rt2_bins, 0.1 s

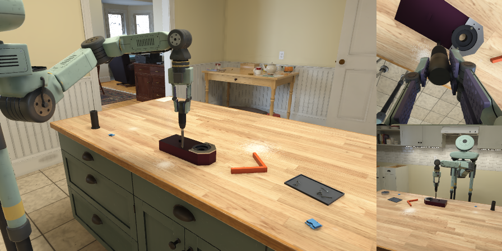R 678 -207 975, 1 -1 -100, 50 -87 1, 30. Base. Camera 3 -878 1222, 69 65 -32, 68 -73 -1

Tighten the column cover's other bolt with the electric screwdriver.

0 128 128 127 128 128 128 254 128 128 128
